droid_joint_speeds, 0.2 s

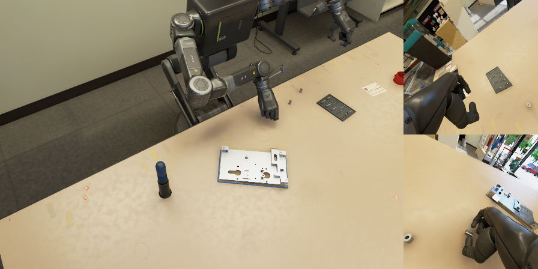R joints 85 23 -95 115 36 -93 119, 473 -13 8, 8 19 -98, 93 -36 0, 13, tips 17 28 106, 17 67 108, 6 44 74, -10 40 66, -21 39 60. L joints 132 77 -99 125 78 -85 57, 442 331 236, 0 0 -100, -98 -17 0, 12, tips 18 -28 106, 18 -66 108, 6 -44 74, -10 -40 66, -22 -39 59. Torso joints 187. Base. Camera 1132 -810 1057, -54 35 -77, 54 84 0

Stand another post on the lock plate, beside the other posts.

[-0.04, 0.05, -0.04, 0.02, -0.07, 0.09, -0.05, 0.87, 0.000, 0.000, 0.000, 0.000, 0.000, 0.000, 0.000, 0.000, 0.000, 0.000, 0.000, 0.000, 0.000, 0.000, 0.000, 0.00, 0.00, 0.00, 0.00, 0.00, 0.00, 0.00, 0.87, 0.000, 0.000, 0.000, 0.000, 0.000, 0.000, 0.000, 0.000, 0.000, 0.000, 0.000, 0.000, 0.000, 0.000, 0.000, 0.000, 0.000, 0.000, 0.00]
